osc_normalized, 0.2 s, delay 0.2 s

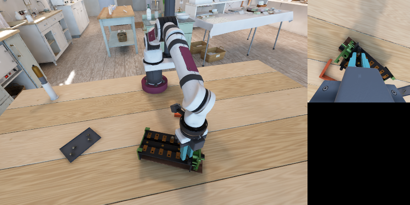R 547 13 89, 0 0 -100, 20 -98 0, 15. Camera 762 -117 539, -74 10 -66, 17 98 -4

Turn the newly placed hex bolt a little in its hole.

[0.006, -0.008, -0.001, 0.003, -0.001, 0.563, 0.72]
